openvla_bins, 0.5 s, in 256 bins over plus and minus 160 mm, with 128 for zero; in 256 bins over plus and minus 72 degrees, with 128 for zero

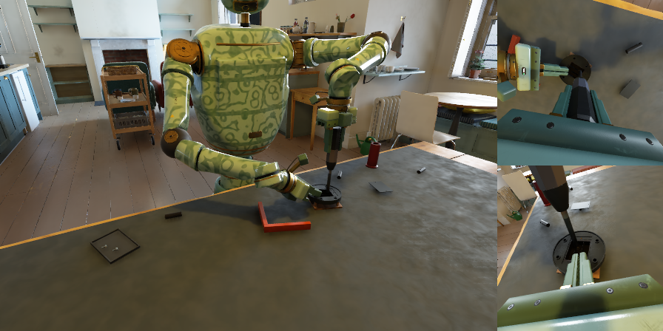R 215 85 889, 79 28 54, 43 37 -82, 2. L 258 -56 856, 1 91 41, 90 -19 39, 32. Base. Camera 1252, -1 -91 -41

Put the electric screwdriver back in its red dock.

128 128 127 128 128 128 14 127 108 119 128 128 128 0 128 128 128
